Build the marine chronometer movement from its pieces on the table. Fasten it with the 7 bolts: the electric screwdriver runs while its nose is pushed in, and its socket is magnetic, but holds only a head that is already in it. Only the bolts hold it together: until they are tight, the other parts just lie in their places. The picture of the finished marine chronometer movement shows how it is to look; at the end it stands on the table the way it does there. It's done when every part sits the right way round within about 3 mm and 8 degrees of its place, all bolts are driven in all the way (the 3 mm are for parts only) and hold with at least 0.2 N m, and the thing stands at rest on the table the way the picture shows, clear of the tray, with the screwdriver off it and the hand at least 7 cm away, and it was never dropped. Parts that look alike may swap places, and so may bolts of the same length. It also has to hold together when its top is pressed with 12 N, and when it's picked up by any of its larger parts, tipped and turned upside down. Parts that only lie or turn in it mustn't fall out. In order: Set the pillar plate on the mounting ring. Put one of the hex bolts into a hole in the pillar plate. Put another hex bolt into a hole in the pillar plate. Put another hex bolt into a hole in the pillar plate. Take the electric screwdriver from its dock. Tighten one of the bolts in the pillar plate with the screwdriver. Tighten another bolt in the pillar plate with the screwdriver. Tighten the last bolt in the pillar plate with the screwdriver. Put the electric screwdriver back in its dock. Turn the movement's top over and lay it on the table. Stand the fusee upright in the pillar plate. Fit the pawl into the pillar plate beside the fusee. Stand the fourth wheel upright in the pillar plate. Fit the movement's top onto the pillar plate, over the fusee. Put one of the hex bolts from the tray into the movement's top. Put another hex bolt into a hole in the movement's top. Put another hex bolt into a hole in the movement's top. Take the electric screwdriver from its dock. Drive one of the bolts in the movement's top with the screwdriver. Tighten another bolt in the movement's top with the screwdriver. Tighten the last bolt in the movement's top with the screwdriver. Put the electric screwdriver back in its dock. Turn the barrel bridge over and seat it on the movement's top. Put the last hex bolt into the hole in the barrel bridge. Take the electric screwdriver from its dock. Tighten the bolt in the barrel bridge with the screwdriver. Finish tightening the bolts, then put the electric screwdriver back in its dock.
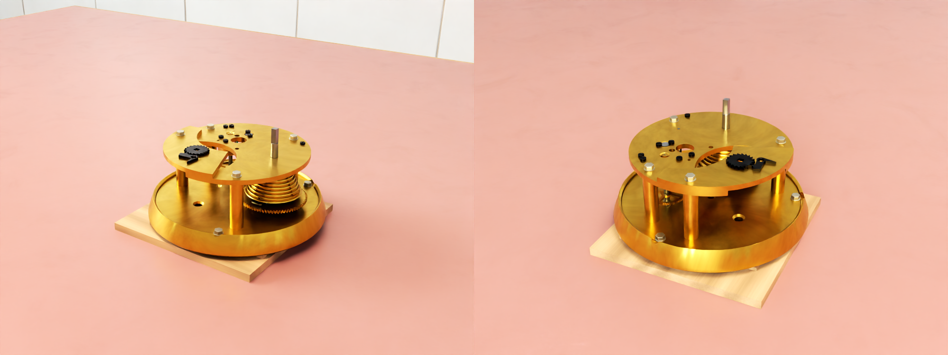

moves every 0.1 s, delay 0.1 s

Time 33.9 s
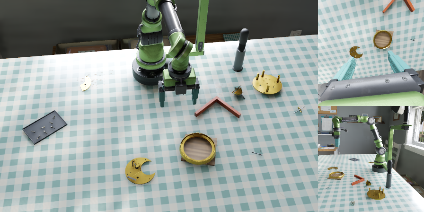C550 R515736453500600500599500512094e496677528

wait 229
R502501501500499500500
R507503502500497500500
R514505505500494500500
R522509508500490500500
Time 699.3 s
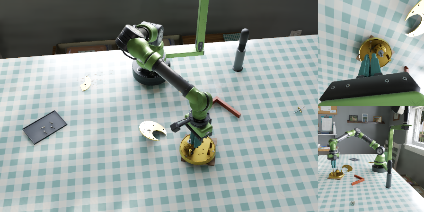C550 R532784446500600500443500582008e475705494

hold
hold
R500500500
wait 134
R501500500500501500500
R503499500500503500500
R506497501501506499537
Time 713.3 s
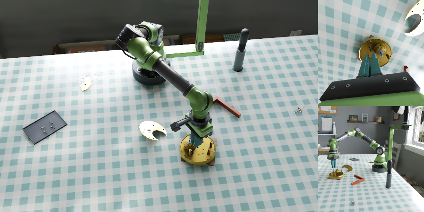C550 R532784445500600500444500583008e475705494

R510495502502509497500
R514493503502512496500
R516492504502515496500
R517493505503517496500
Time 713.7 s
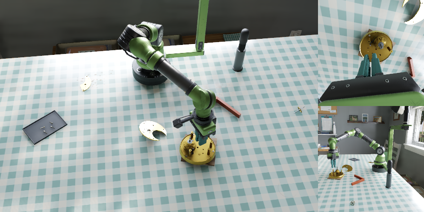C550 R537781447504600502457500590017e477705494

R518495505503518496500e503503497
R518496504503518496500
R518496504504517495500
R518497504505517495500
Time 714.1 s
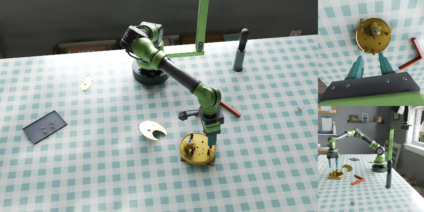C550 R546779449512599505486497599045e479706493

R519498505505517496500
R519498506505517497500
R518498506505517496500
R518498505505517496500
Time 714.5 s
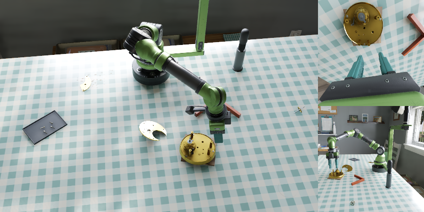C550 R554778451520598508511489599045e482706492

R519499506506517497500
R518499506507517497500e505505496
R518499506506517497500
R518499506506517497500
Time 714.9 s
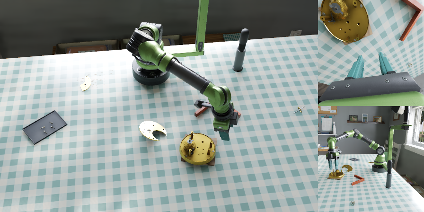C550 R561777453526596511533480592045e484707491

R518499507507516497500
R518500507508516497500
R518501507508516497500
R518501507508517497500
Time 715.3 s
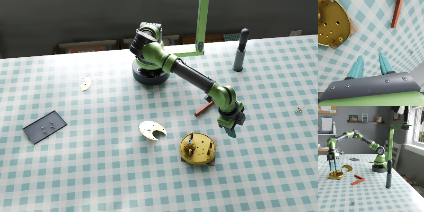C550 R569777457533593514553469579045e486708490

R518500508508516498500
R518500508509516498500e505505497
R518501508509516498500
R518501509509516498500
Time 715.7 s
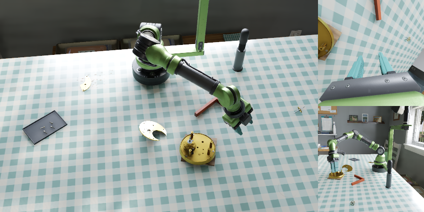C550 R577777460539590517570458558045e489710490

R518501509509515498500
R517502509510515498500
R517502509510515498500
R518502509510515498500
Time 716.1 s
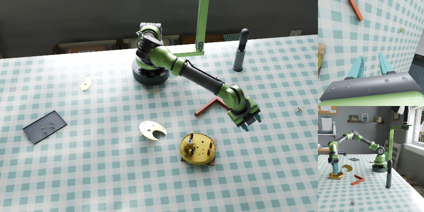C550 R585778464546587520580450534045e491711489

R517502509510515499500
R517503509511515499500
R517503510511514499500
R517503510511514499500e505507497
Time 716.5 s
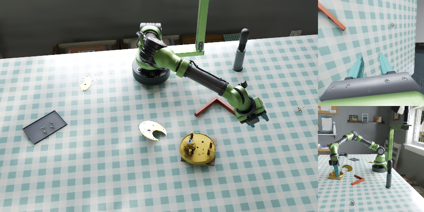C550 R592779468552582522583445507045e494712488

R517502510512514499500
R518502511512514499500
R518503511512514499500
R518504511512513499500
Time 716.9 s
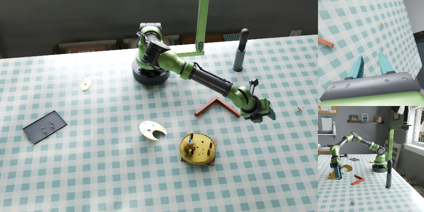C550 R600780473558578525581446479045e497714487

R517505511513513499500
R516505511513513499500
R516505511513513500500
R516505511513513500500
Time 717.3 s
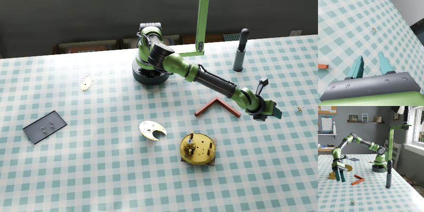C550 R607783478564572527574452453045e501717487

R516505511514512500500
R516506512514512500500
R516506511514512500500
R516507512514511500500
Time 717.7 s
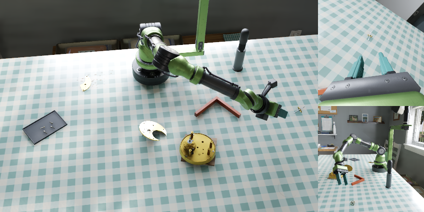C550 R615785483569566530564465431045e505719486

R516507512514511500500
R515508513514511500500
R515509513515511501500
R514510513514510501500
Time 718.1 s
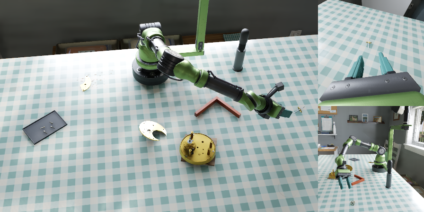C550 R622789489574559532549485414045e510724486

R512509511512508500500
R510508509510506500500
R507505506507504500500
R504503504504503500500
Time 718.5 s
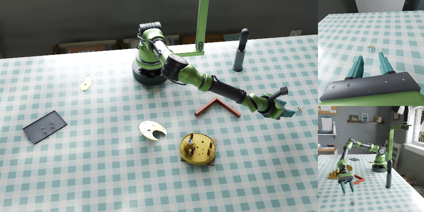C550 R626792493577555533541498409045e512728485

hold
hold
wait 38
R501500500
R503502500500499500500
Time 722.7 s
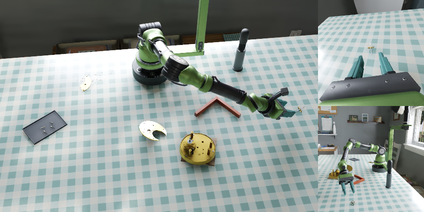C550 R627793493577554533539500408045e513729485

R506504501500499500467
R507506502500498500500
R507506502
R507506501500499500500
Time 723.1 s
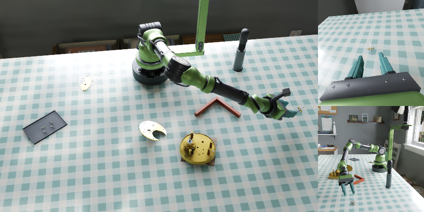C550 R629794494577554534541500409045e515731485

R507505502500499500500
R504503501
hold
hold
